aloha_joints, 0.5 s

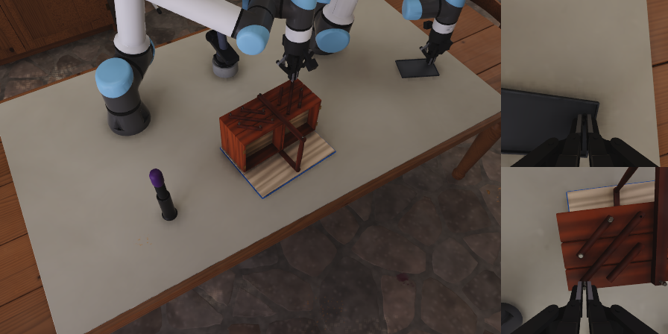R joints 48 11 98 110 90 48, 329 83 211, 0 0 -100, 0 -100 0, 5. L joints -60 9 136 151 91 -74, 375 717 32, 2 10 -99, 24 97 10, 5. Camera 1093 -509 1119, -48 27 -83, 49 87 0
[-1.053, 0.164, 2.372, 2.642, 1.592, -1.298, 0.05, 0.841, 0.192, 1.716, 1.918, 1.565, 0.842, 0.05]

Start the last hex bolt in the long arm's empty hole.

[-1.053, 0.138, 2.409, 2.654, 1.592, -1.298, 0.15, 0.841, 0.192, 1.716, 1.918, 1.565, 0.842, 0.00]
